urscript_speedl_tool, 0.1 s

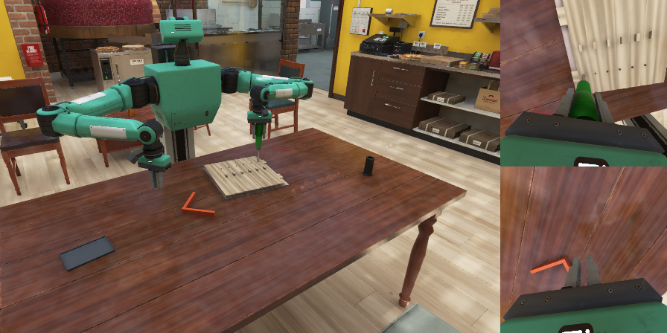R -338 614 1068, 0 100 0, -93 0 36, 12. L 48 587 1503, 0 100 0, -100 0 -7, 37. Base. Camera 747, 0 45 89, 100 -1 0

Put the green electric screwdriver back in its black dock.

speedl(in_tool([0.000, 0.000, 0.000, 0.00, 0.00, 0.00]), a=5) # right
rq_move(227) # right
speedl(in_tool([0.000, 0.000, 0.000, 0.00, 0.00, 0.00]), a=5) # left
rq_move(255) # left
set_base([0.000, 0.000, 0.00])
